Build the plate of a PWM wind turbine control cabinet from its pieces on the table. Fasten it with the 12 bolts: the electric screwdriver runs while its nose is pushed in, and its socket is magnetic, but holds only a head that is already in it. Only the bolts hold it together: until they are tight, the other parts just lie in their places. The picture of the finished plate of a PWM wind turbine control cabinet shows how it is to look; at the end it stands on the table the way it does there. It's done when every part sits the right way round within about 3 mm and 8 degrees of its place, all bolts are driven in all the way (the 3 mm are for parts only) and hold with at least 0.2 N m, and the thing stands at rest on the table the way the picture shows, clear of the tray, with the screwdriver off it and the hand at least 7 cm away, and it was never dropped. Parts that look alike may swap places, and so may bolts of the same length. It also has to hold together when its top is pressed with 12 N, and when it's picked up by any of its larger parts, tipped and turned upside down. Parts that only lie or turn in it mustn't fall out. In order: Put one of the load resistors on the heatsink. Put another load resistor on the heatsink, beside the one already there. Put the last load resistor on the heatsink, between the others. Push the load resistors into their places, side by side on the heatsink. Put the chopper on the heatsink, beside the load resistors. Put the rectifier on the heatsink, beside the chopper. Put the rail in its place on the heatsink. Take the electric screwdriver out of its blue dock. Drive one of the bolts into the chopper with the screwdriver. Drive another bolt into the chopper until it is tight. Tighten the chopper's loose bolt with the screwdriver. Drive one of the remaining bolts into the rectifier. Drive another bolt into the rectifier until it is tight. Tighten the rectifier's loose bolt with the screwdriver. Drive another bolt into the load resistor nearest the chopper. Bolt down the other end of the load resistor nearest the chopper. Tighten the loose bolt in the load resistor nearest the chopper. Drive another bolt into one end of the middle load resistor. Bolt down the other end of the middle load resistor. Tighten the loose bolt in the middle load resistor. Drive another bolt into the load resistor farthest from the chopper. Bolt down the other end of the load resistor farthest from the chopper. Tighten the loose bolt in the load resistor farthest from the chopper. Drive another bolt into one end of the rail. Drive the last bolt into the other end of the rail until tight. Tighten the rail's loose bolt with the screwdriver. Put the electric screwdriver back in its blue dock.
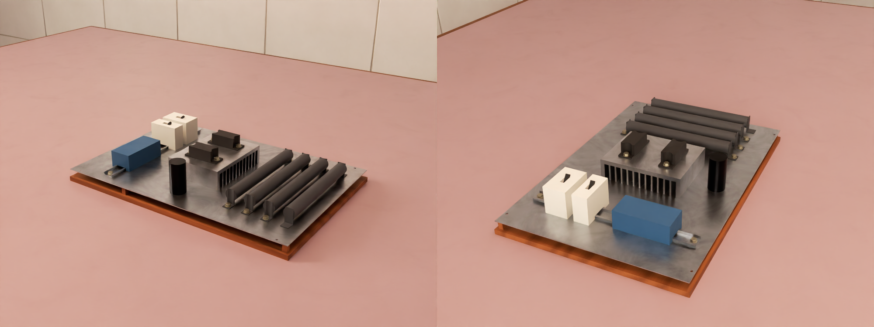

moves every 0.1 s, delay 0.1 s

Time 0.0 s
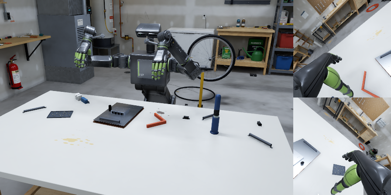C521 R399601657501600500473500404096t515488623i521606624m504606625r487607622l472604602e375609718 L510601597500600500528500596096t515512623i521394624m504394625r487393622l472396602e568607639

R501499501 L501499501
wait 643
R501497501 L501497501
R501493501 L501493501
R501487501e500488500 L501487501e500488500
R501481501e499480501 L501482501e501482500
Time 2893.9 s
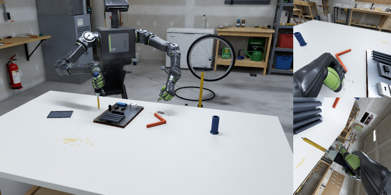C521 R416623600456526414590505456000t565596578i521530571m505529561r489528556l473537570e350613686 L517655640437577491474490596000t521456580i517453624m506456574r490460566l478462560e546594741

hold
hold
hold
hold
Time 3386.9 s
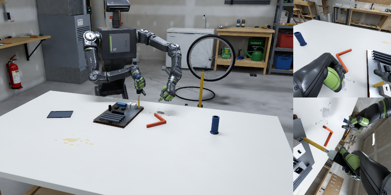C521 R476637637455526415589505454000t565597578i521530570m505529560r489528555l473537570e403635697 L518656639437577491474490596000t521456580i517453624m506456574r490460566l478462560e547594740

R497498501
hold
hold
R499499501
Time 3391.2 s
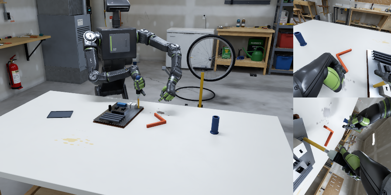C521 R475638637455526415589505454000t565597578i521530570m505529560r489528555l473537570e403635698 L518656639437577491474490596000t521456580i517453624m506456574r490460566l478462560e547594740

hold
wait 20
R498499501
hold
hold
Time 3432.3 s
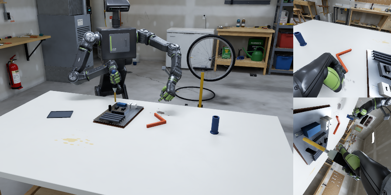C521 R434633653455526415589505454000t565597578i521531570m505529560r489528555l473537570e364639705 L518656639437577491474490596000t521456580i517453624m506456574r490460566l478462560e547594740

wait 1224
R500497501
R500491501
R500483501
R499480501e506496490
R499482501
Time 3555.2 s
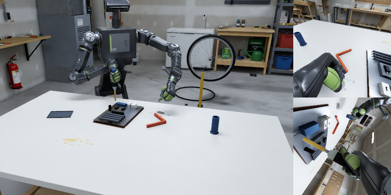C521 R435630653455526415589505454000t565597578i521531570m505529560r489528555l473537570e365638704 L518656639437577491474490596000t521456580i517453624m506456574r490460566l478462560e547594740

R500488501
hold
hold
hold
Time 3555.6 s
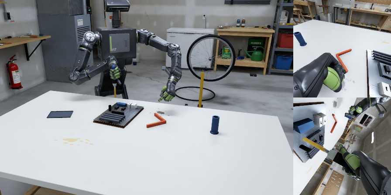C521 R435625653455526415589505454000t565597578i521531570m505529560r489528555l473537570e367637702 L518656639437577491474490596000t521456580i517453624m506456574r490460566l478462560e547594740

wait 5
B503503500
B508508500
B515515500
B522522500
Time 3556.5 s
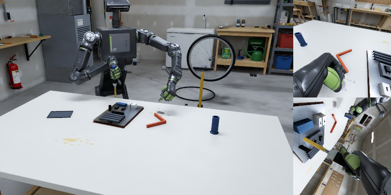C521 R436625652455526415589504454000t565597578i521531570m505529560r489528555l473537570e369637701 L519655639437577491474490596000t521456580i517453624m506456574r490460566l478462560e548594739

B529528501
B534533501
B539538500
B543541500
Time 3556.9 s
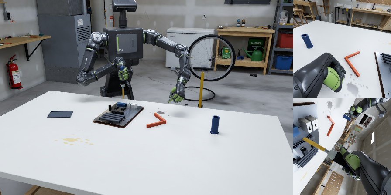C521 R452625646455526415589505454000t565597578i521531570m505529560r489528555l473537570e385637695 L535656632437577491474490596000t521456580i517453624m506456574r490460566l478462560e564594733

B545544501
B548547501
B549548500
B549548501
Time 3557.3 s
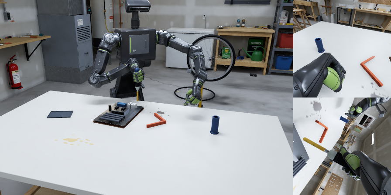C521 R477625635455526415589505454000t565597578i521531570m505529560r489528555l473537570e410637684 L561656622437577491474490596000t521456580i517453624m506456574r490460566l478462560e589594723

B548547501
B546545501
B544543500
B540539500
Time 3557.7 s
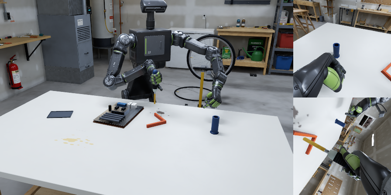C521 R505625624455526415589505455000t565597578i521531570m505529560r489528555l473537570e437637673 L589656611437577491474489596000t521456580i517453624m506456574r490460566l478462560e616594712

B535534500
B530529501
B524523500
B517517500
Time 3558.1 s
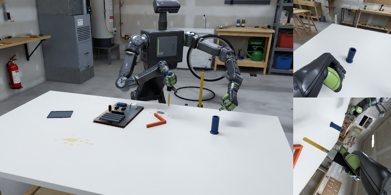C521 R526625616455526415589505455000t565597578i521531570m505529560r489528555l473537570e457638665 L609656603437577491474489596000t521456580i517453624m506456574r490460566l478462560e637594704

B510510500
B504504500
hold
hold
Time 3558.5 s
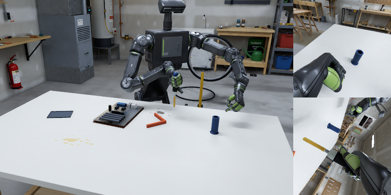C521 R532625614455526415589505455000t565597578i521531570m505529560r489528555l473537570e464637662 L616656600437577491474489596000t521456580i517453624m506456574r490460566l478462560e644594702

hold
hold
hold
hold
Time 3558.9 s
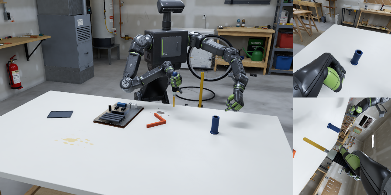C521 R532625614455526415589505455000t565597578i521531570m505529560r489528555l473537570e464637662 L615656600437577491474490596000t521456580i517453624m506456574r490460566l478462560e643594701

hold
hold
hold
hold
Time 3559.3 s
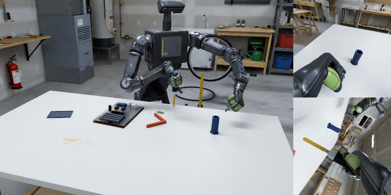C521 R532625614455526414589505455000t565597578i521531570m505529560r489528555l473537570e464637662 L615656600437577491474490596000t521456580i517453624m506456574r490460566l478462560e643594701

hold
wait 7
R500498501 L499498501
R503491498 L500490503500500499500
R507483494500499500500 L502480507499500497500
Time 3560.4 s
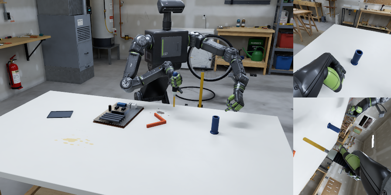C521 R532625613455526415589505455000t565597578i521531570m505529560r489528555l473537570e464637662 L615655601437577491474489596000t521456580i517453624m506456574r490460566l478462560e643594701

R516480486500497500500 L506471513497500494500
R525481478501495499500 L509467520496500490500
R531485473501494499500 L511467526495501486500
R533488471500493499500 L511469529494501485500e516455524
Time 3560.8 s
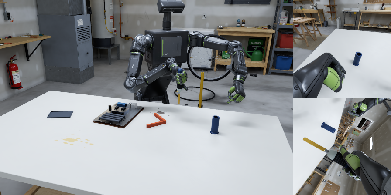C521 R541617606459526412591505459000t565597578i521531570m505529560r489528555l473537570e471635657 L619643607447584487473497596000t521456580i517453624m506456574r490460566l478462560e650583707

R535490470500493500500e521487482 L512471531494501485500
R535491469500493499500 L512472532494501484500e512469530
R535494469500492500500 L513478534495500484500
R534488468500492499500 L513472531494500484500
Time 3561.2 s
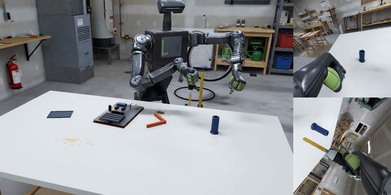C521 R557614592468526409595505468000t565597578i521531570m505529560r489528555l473537570e481630649 L625632620468592480475512596000t521456580i517453624m506456574r490460566l478462560e657567720

R535490468501492499500 L513475531495500484500
R536490467500492499500 L514476530495501484500
R535489468500493499500 L512478528495501485500
R533489469500493499500 L510479526495501487500
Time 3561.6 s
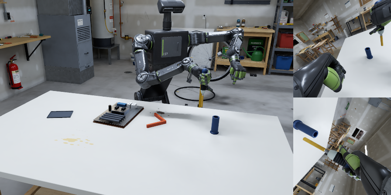C521 R573610577477526406597505478000t565597578i521531570m505529560r489528555l473537570e492623644 L633622633490595472480526594000t521456580i517453624m506456574r490460566l478462560e661564737

R531490472500492499500 L508482522496500489500
R529494474500493500500 L505487517497500491500
R523500479500495500500 L502492510
R516506485501496499500 L500496504500500498500
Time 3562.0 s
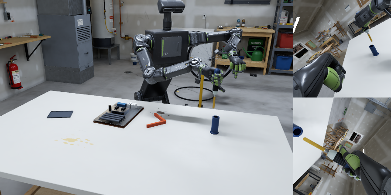C521 R587607565485525404599505486000t565597578i521531570m505529560r489528555l473537570e503614640 L637615641504594466485534593000t521456580i517453624m506456574r490460566l478462560e663565749

R508506493501497499500
hold
R498499501
hold
